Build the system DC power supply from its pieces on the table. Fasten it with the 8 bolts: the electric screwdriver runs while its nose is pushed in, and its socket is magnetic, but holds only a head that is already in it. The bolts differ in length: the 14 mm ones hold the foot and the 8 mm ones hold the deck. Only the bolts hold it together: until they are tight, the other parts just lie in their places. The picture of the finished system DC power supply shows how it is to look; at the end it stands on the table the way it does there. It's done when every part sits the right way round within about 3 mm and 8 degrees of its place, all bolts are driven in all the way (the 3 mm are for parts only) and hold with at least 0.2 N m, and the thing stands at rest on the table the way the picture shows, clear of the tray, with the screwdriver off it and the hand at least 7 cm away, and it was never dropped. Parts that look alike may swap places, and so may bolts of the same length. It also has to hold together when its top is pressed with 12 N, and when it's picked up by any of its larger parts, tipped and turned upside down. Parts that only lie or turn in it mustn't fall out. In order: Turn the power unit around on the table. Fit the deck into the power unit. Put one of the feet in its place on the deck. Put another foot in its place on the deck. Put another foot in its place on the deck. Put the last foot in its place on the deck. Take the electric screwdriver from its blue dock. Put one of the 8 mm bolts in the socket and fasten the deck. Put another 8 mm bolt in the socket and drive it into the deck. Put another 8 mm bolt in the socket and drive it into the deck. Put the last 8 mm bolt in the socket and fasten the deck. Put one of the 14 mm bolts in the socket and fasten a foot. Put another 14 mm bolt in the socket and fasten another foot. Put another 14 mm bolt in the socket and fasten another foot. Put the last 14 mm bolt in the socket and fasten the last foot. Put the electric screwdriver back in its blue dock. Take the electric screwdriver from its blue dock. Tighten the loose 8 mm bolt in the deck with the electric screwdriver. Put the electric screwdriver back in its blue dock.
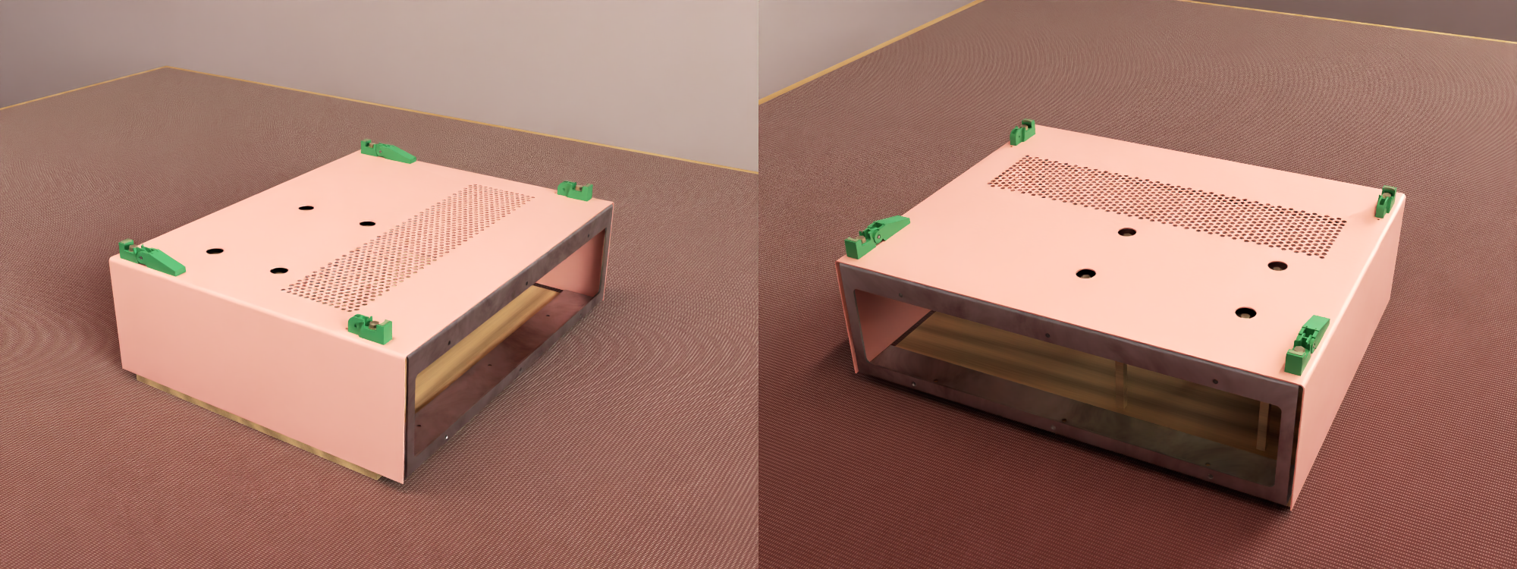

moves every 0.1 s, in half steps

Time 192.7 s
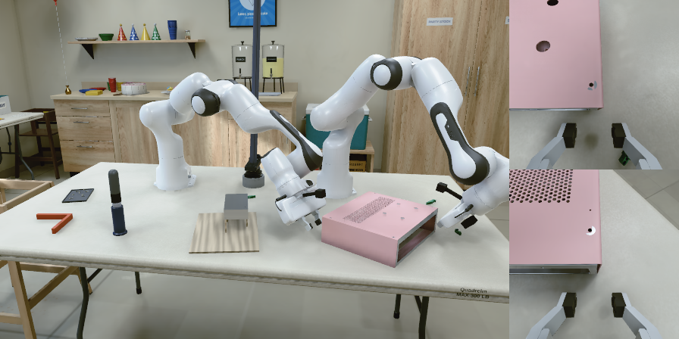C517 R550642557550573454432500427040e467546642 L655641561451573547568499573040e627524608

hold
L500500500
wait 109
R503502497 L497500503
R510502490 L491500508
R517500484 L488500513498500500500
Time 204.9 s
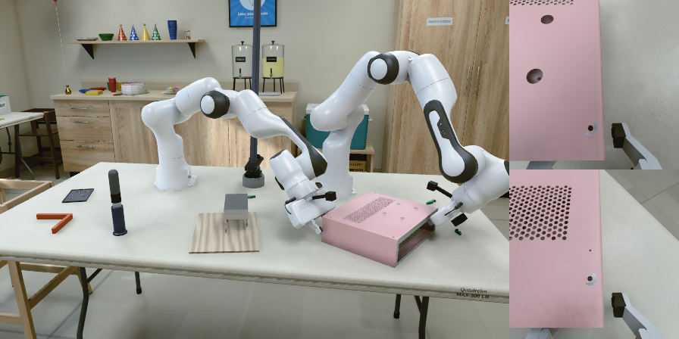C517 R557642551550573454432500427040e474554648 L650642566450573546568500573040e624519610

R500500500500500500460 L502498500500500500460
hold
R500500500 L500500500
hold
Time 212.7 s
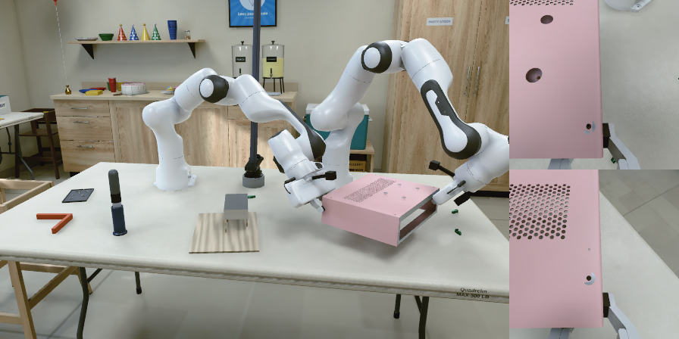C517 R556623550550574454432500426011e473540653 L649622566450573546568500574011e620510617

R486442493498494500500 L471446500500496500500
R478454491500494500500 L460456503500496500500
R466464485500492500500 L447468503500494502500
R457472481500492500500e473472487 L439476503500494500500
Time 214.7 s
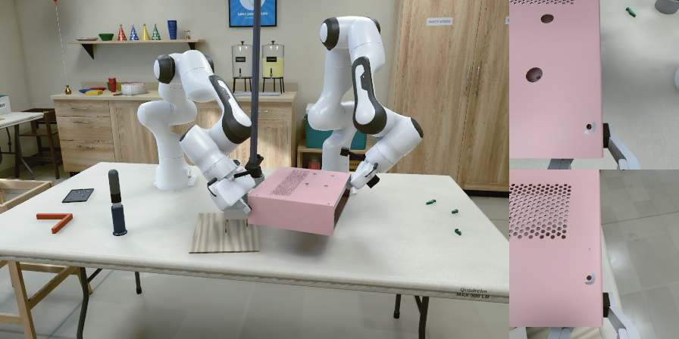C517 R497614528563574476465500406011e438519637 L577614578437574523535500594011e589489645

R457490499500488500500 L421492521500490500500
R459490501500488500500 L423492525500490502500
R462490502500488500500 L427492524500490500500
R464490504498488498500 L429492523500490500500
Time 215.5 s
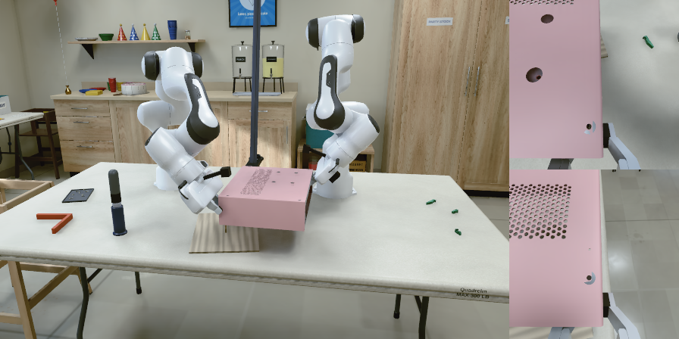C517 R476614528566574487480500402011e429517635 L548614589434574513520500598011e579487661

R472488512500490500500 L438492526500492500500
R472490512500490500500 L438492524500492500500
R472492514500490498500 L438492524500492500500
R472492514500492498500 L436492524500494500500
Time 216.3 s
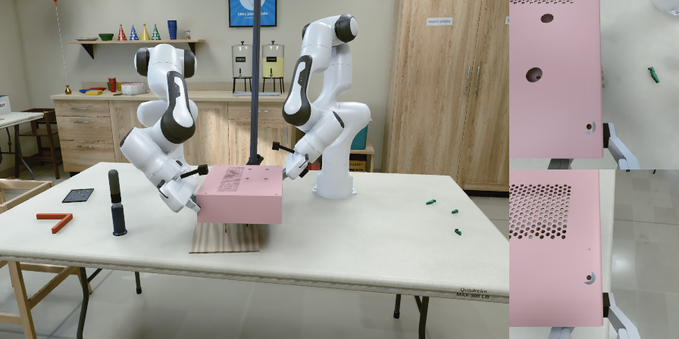C517 R461614531567574495492500400011e422514636 L524614601432574504507501600011e576488673

R477494515500492500500 L442490517500494500500
R479494515500492500500 L444490516500494502500e490502502
R483494516500492500500 L448490515500494502500
R487494515500492498500 L454492514500494500500
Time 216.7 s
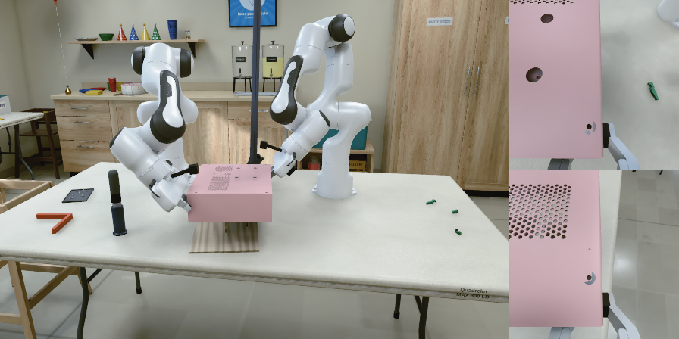C517 R453614534567574499498500400011e420513636 L512614607432574501501500600011e575489674

R488492513500494498500 L459490509500496500500
R492492512500494500500 L465492508500496502500
R498492509 L472492504
R502494508500496500500 L480494500
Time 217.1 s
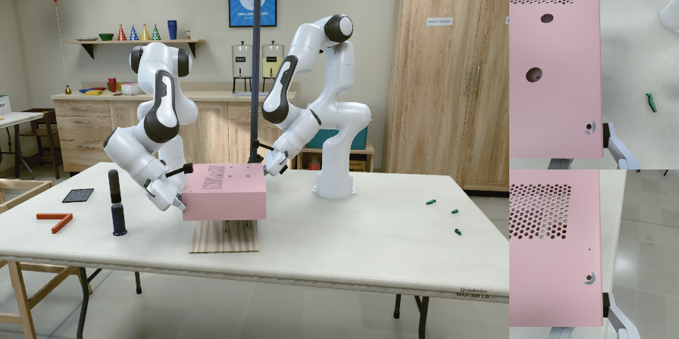C517 R449614535567574501502500400011e418513636 L506614610432573498498501600011e574489674

hold
L493492495500500500500
hold
R511492506500498498500
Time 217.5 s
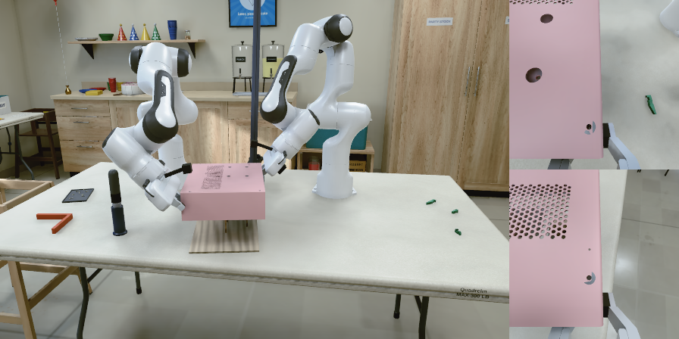C517 R449614535568574501502500400011e418513636 L505614611432574498498501600011e574489674

hold
hold
R510494506
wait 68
R511494504 L494496493
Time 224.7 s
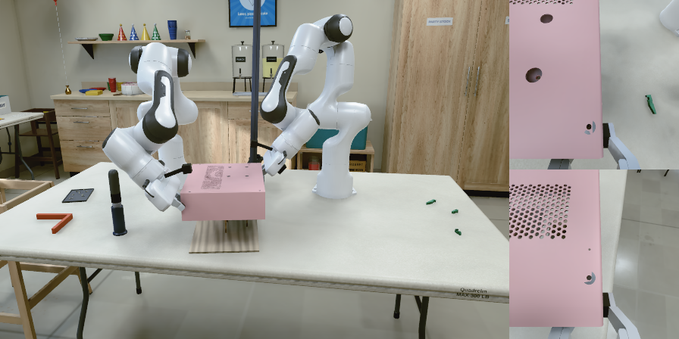C517 R449614535568574501502500400011e418513636 L505614611432574498498501600011e574489674

R513500503 L494500493
R513508505502498500500 L496506493
R511514506 L496512493502500502500
R510522506 L496518493
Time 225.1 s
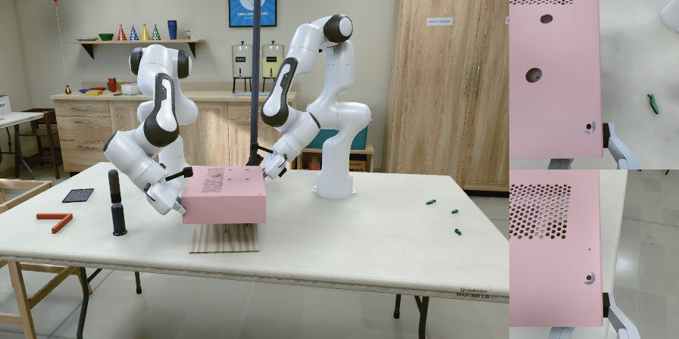C517 R449617535567574501502500400011e418514635 L506617610432573499498500600011e573488669

R509526504 L495524495
R509530504 L494528493
R509530504 L494530493
R507532505 L494530493
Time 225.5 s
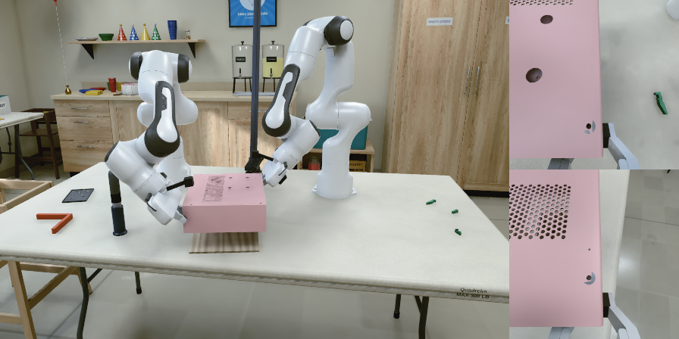C517 R450625534567574502502500400011e419518632 L506625610432573498498500600011e570489657

R505530505 L492528493
R503528503500498500500e510516490 L490526494
R500524502 L489526494
R498522502 L489524494
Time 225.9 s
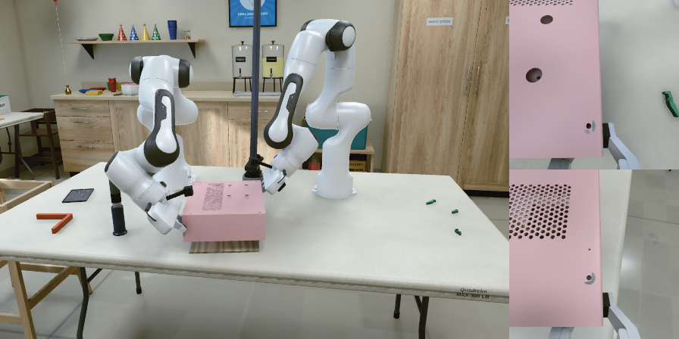C517 R449631534567574502503500400011e420522629 L505631610432573498498500600011e569492643

R495520503 L489522496
R497518503 L489520498
R498514500 L493516497
R498510498 L497512497
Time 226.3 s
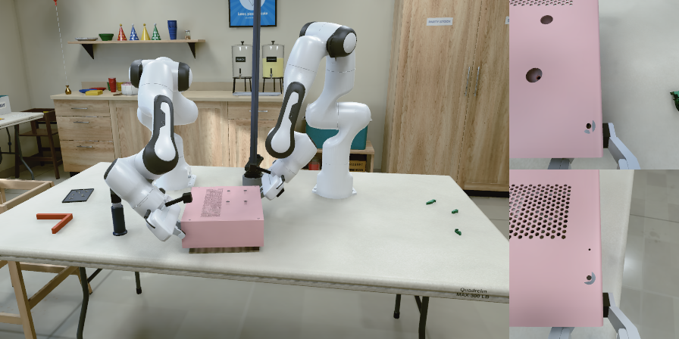C517 R448637534567574502503500400011e419525627 L503637611431573498498500600011e568495633

R498506500 L497508497500500500500
R500500500 L498502498e502508481
hold
hold
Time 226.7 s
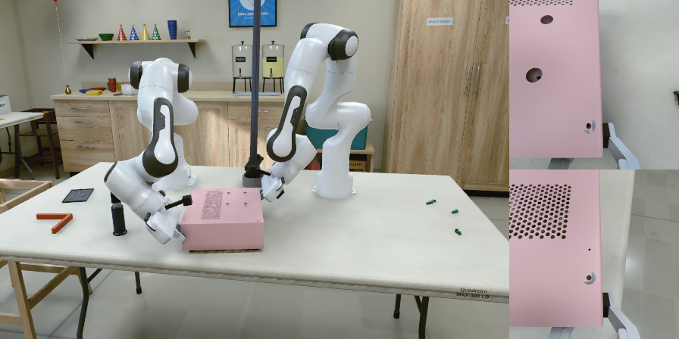C517 R447638534568574502503500400011e419526626 L503638611432573498498500600011e568497629

hold
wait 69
L497496497
R496492501
R494492501
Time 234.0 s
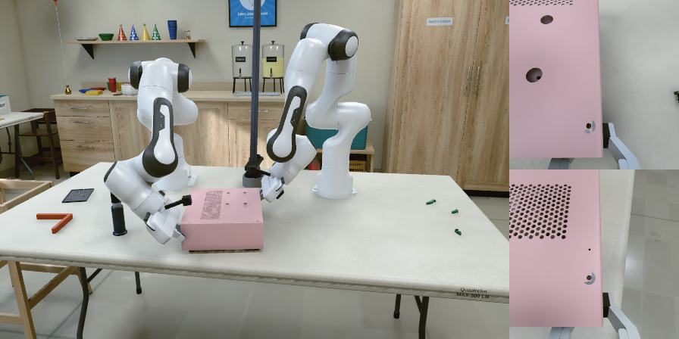C517 R447638535567574502503500400011e419526626 L503638611432573499498500600011e568497629

R496494501 L497496497
R498496498 L497500497
R500500498 L499500496
R500500500 L499500496
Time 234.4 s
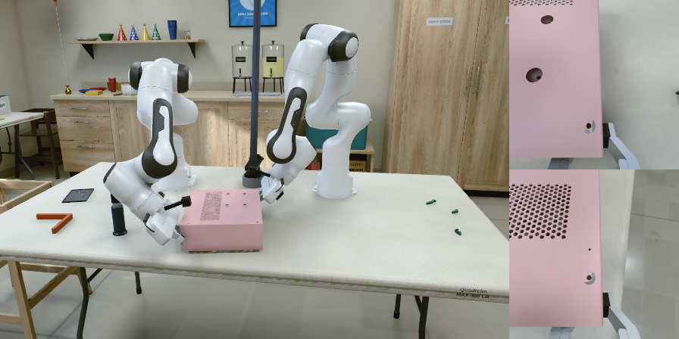C517 R447639534567574502503500400011e419526626 L503639610432573499498500600011e568497628

R500498500 L498500498
R500498500 L498500498
R500500502 L500500498
hold
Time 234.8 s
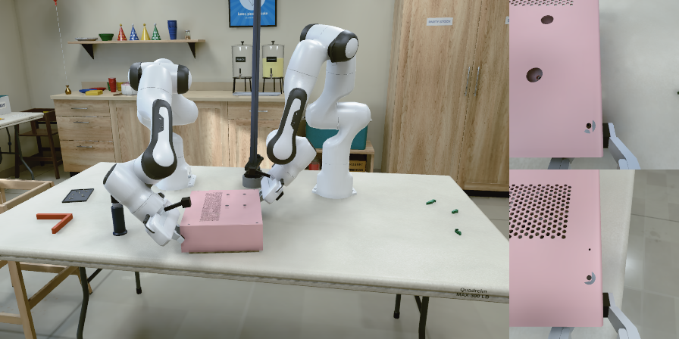C517 R447640534568574502503500400011e419527625 L503640610432573498498500600011e568498627

L498502498
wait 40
L498500498
R498494502 L498498498
R498492502 L498494498
R500488500 L498490498
R500488500 L500488498
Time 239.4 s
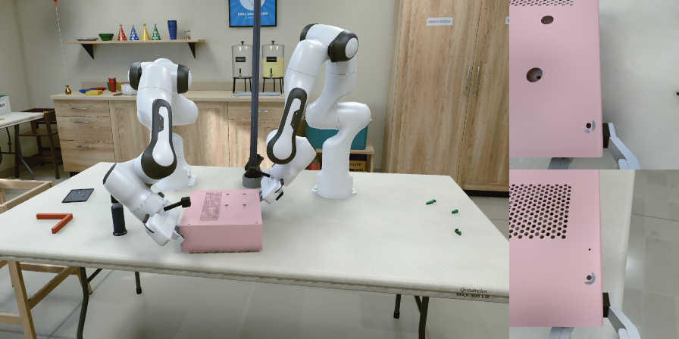C517 R447640534568574502503500400011e419526626 L503639610431573498498500600011e568498628

R500490502 L502494498
L502498500
R500496502 L500500500
R500496500
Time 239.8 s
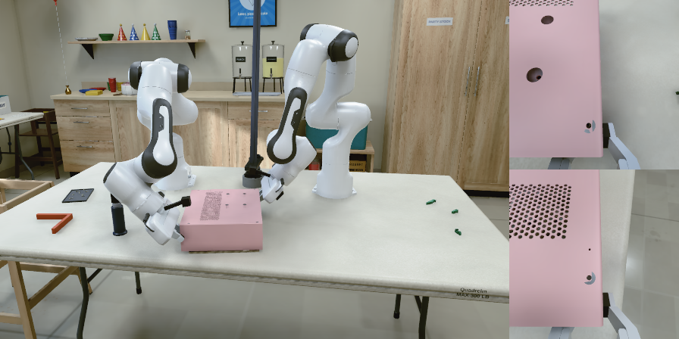C517 R447639535567574502503500400011e419526626 L503639611431573498498500600011e568498628

R498498500 L500498498
R498498500 L500498498
L500500498
R498498500
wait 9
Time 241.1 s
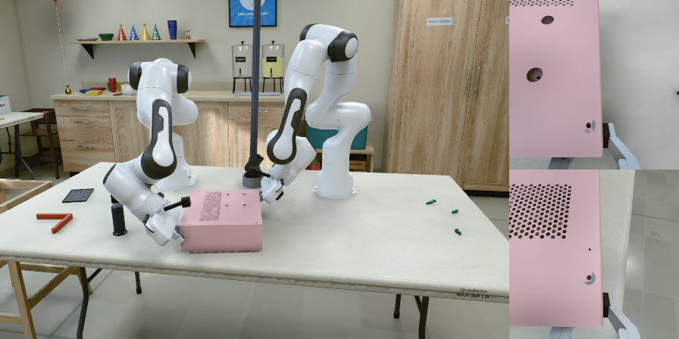C517 R446640535568574502503500400011e419526626 L503640611431573498498500600011e567498627

hold
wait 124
R502504502500498500529 L498506498500498500529
hold
R500504502
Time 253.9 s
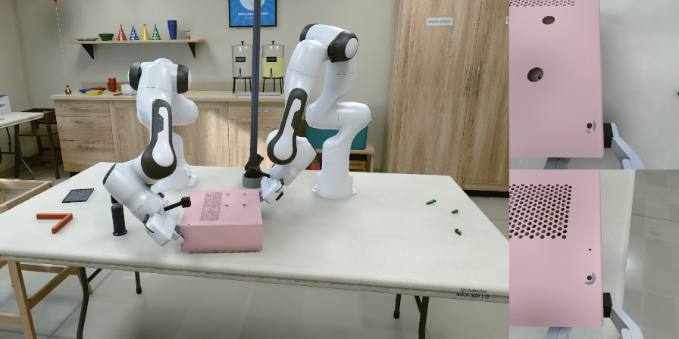C517 R447640535568573502503500400022e418527625 L502640610431573498497501600024e567498627

hold
hold
hold
hold
R494498499 L508498498
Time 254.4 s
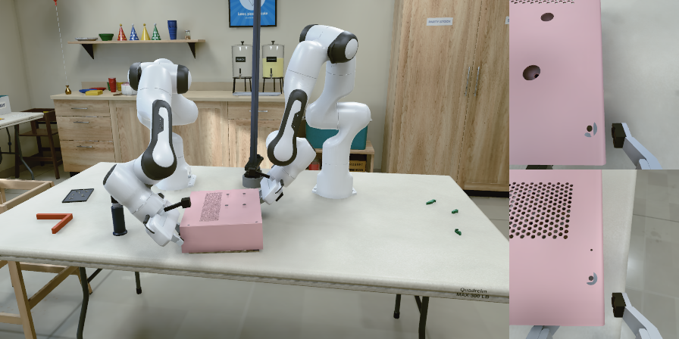C517 R447640535568574503504500400040e418527625 L503640610431573498497500600040e567498626

R485498499 L516496499
R475494497 L525494501
R469492498 L531492502
R463480498 L537482500
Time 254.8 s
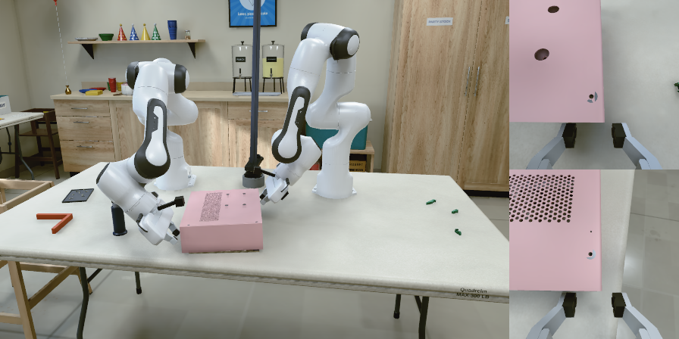C517 R442639534568574502504500400040e417526625 L507639610431573498497500600040e569496630

R456470495500500500505 L539468502502502500500
R445460483501500496500 L522444506504504499500
R438454470502498491500 L496424509506508499500
R433450463502498489500 L474416514512514497500
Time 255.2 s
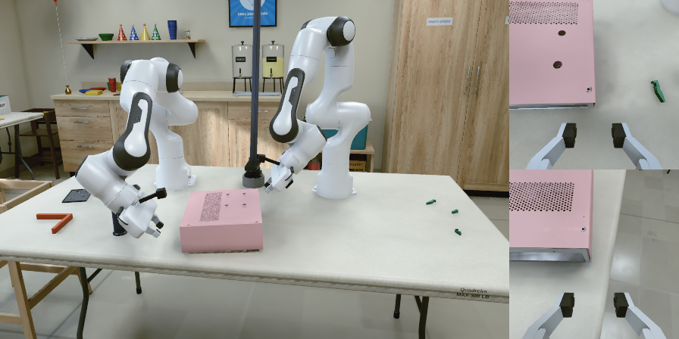C517 R429630530570571504504501400045e411525626 L511626612432573504502496600040e571489653

R435442463501498487500 L461418519518520496500
R429436466501498485500e463516492 L456434522521524491500
R424434469501498485503 L452450525522526487500
R429432474501498485500 L455466528521526483500
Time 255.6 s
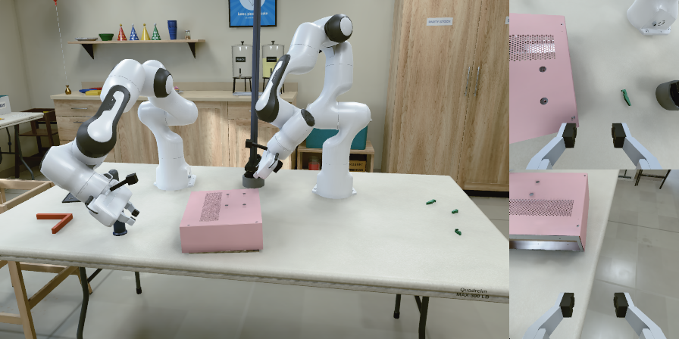C517 R414616523577564505506501400045e403528624 L502613617441576527518479596040e573489672

R432432478501498485506 L457478528518526480500
R434430479501498485500 L459486529514524479500
R433426482503498483500 L462490531511524475500
R434422490502498481500 L467496536508524472500
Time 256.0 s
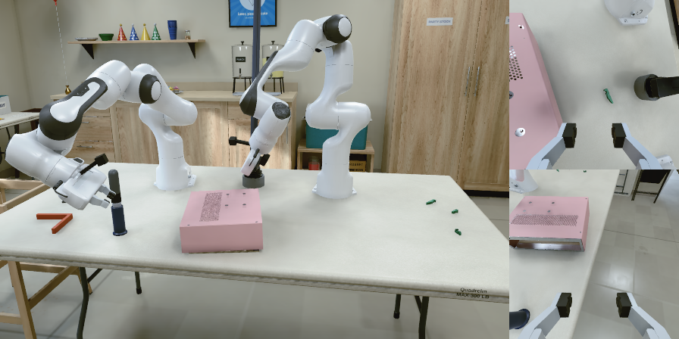C517 R399600519583555508508502400051e392533623 L493610624462581544529465589040e571489667

R436420495502498481505 L469500537504520471500
R436418506500498482500 L472504541498520470500
R437420520502496481503 L476506542494518471500
R441424537501496477500 L482508541488516472500
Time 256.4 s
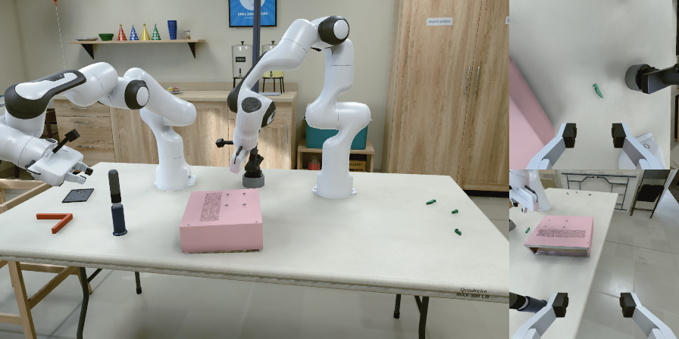C517 R387585521588546510510502401059e382539624 L488611631485587547533460586040e569489661

R446434553501496475500 L486512542483516471500
R456456571501496475500 L491516543480514474500
R466486587503496475500 L493518542477512476500
R475516591503496477500e497450531 L493520544473512479500
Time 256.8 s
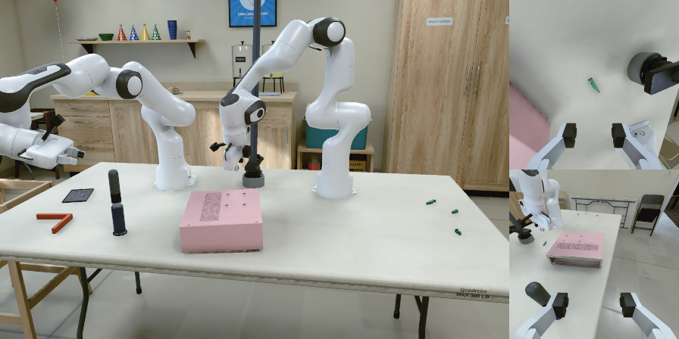C517 R376576538595528513513500401059e375531631 L486614641510595531534467588040e567489658

R481538590502498481500 L494522546470510482500
R489556582503498485500 L496522546466508487500
R488568576503496487500 L499524545465508491500
R494580569502496489500 L501526541468508495500
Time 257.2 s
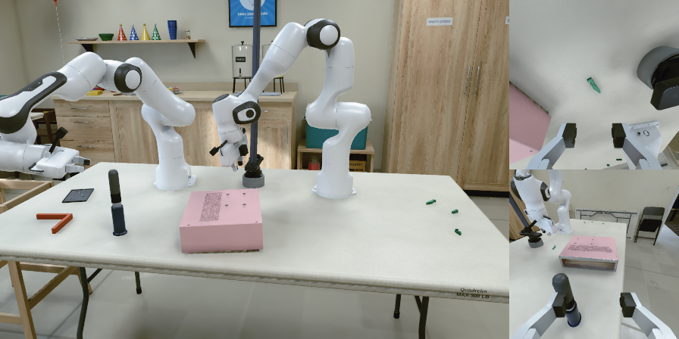C517 R373586553597518514514500401059e375525635 L485618650520598509536484592040e564490655

R495586562502498489500 L502528536471506498500
R497588554502498491500 L502524526480504502500
R499590545503498493500 L502516518488502503500
R502584538501498496500 L501508506
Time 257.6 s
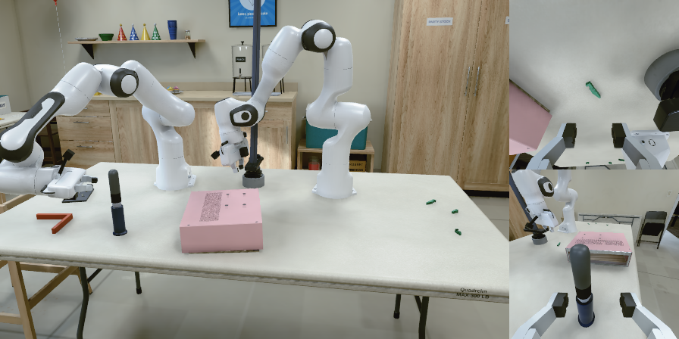C517 R373605565598511515515500401059e371529634 L486623656520598492539499592040e561492652

R499576533501498496500e493532485 L500504502498502500500
R499556523
R501534514
R501514506
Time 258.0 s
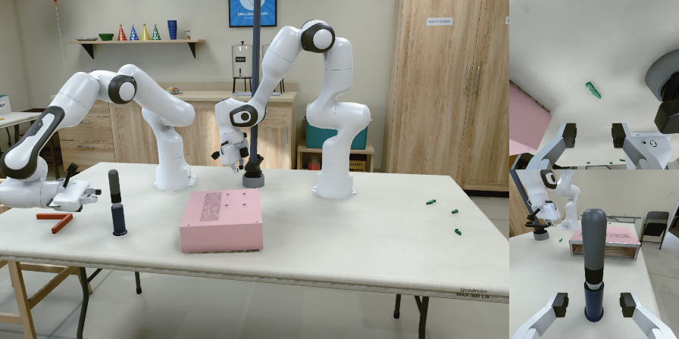C517 R373618571598509516516500401059e370534632 L486624656520598491540500592040e561492651

R501506504500500500500 L500498500
hold
hold
hold
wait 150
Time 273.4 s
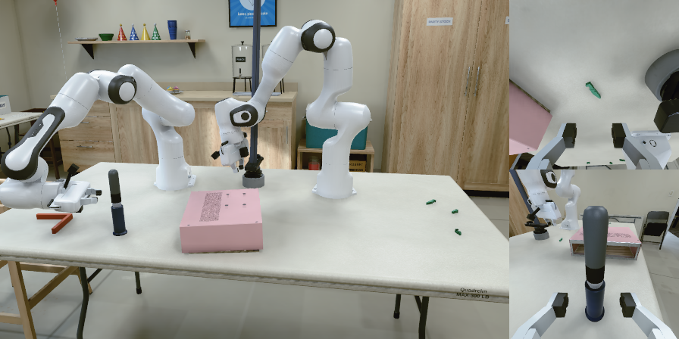C517 R373618571598509516516500401059e370534632 L486624656520598491540500592040e561492652

L500502500500500500504
L502502500502502500500
L504504499504508501500
L505510497505516503500
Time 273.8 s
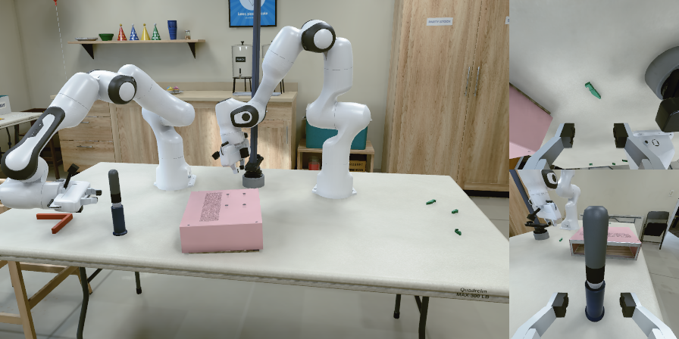C517 R373618571598509516516500401059e370534632 L486624656519598492544499590044e561492651

L507514494507522503508
L509516496509528504500
L509518496511532506506
L511518494511534506500
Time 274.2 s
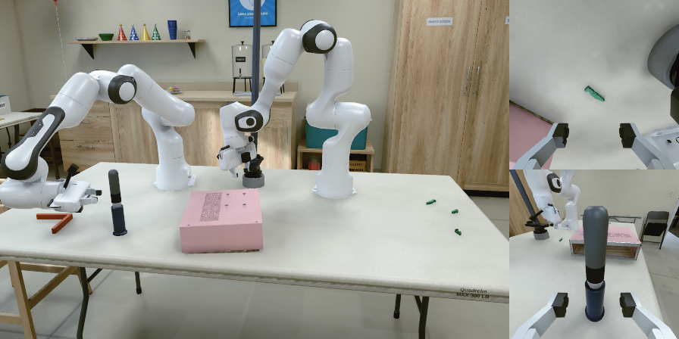C517 R373618571598509516516500401059e370534632 L488628655515599496563494578058e561492649

L511518494510534506506e502506471
L513520493510532506500
L513522493510532506504
L511522494510534506500
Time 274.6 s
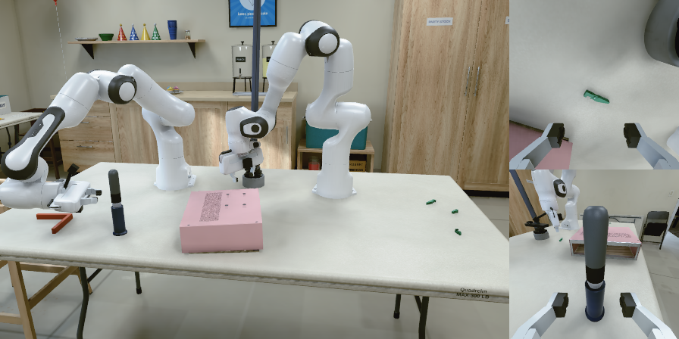C517 R373618571598509516516500401059e370534632 L490632654510600499579493561068e561494642

L513522493508534507500
L512524491508532509500
L511526494508532509500
L513530495508532509500
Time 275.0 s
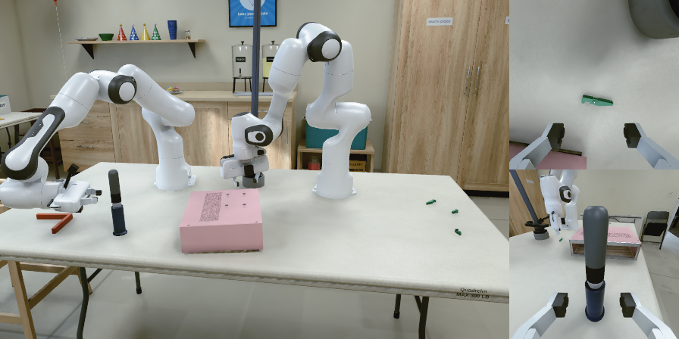C517 R373618571598509516516500401059e370534632 L493638652504600504593495536068e560497635

L513532495506532509505
L511532494506528507500
L509528494504524507500
L505522497503516505497
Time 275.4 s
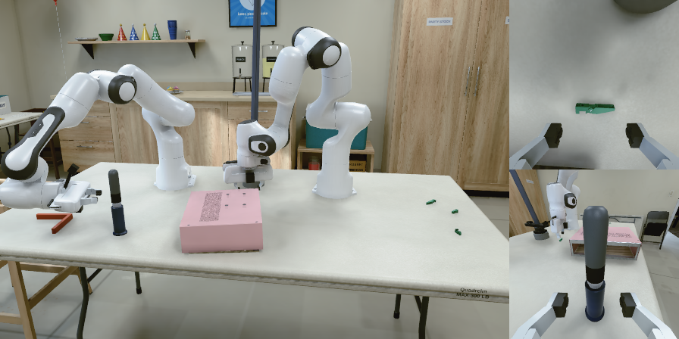C517 R373618571598509516516500401059e370534632 L495644651500600507598499517073e557501627

L504514499500510502500
L502506500500504500500
hold
L500500500
hold
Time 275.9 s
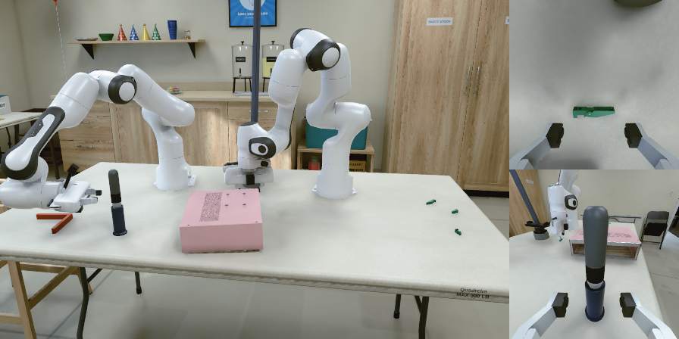C517 R373618571598509516516500401059e370534632 L496646651500600508599499513070e555503626

hold
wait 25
L500506498
L500512498
L500518498
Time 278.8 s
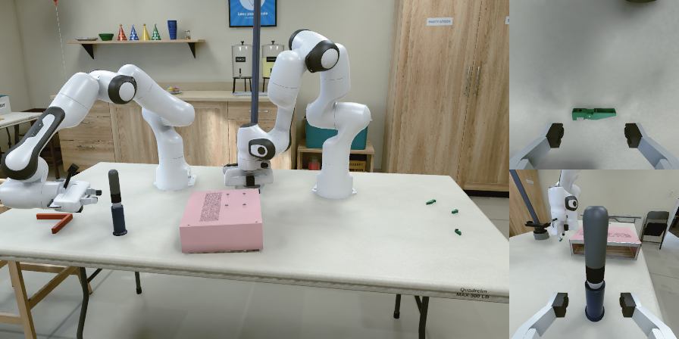C517 R373618571598509516516500401059e370534632 L496647650500600508599499513070e554504625

L500522500
L500522498
L500516500
L500508500
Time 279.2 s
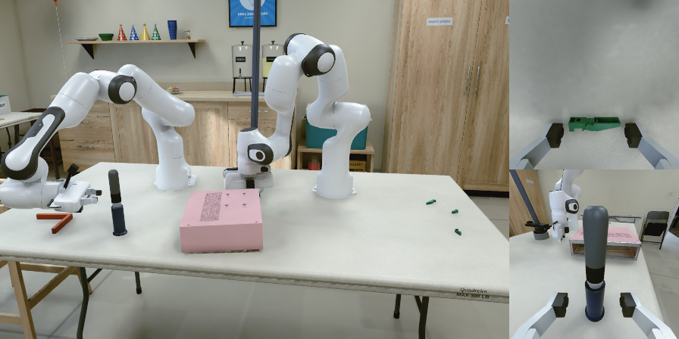C517 R373618571598509516516500401059e370534632 L496651650500600508599499513070e550507623

L500504500
hold
hold
L500500500500500500460
L500500500500500500460
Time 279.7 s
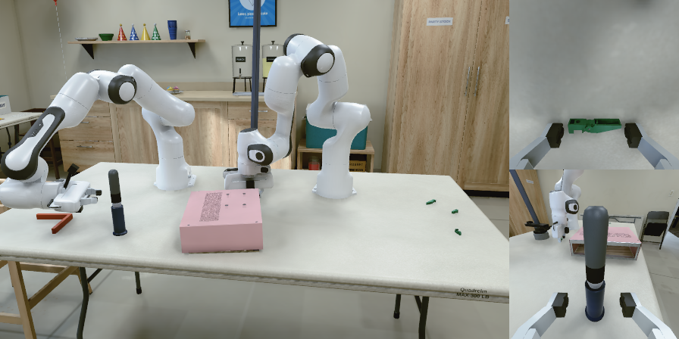C517 R373618571598509516516500401059e370534632 L496652650500600508599499513066e550507623

L500500500500500500460
L500500500500500500460
L500500500500500500490
L500500500500500500490
L500500500500500500490
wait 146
L500490500
L500478500
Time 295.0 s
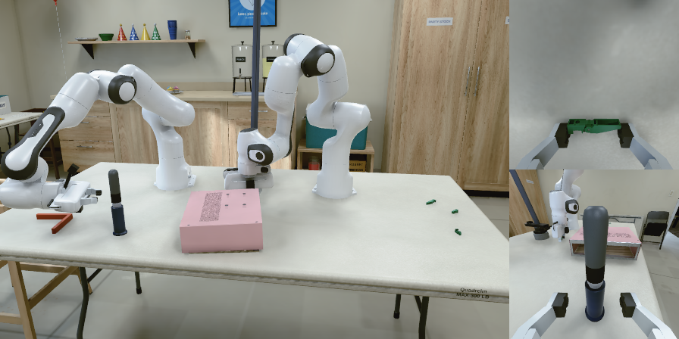C517 R373618571598509516516500401059e370534632 L496651650500600508599499513054e550507624

L500458490500498500500
L499442478500496500500
L497432458500490500500
L498432441500486500500
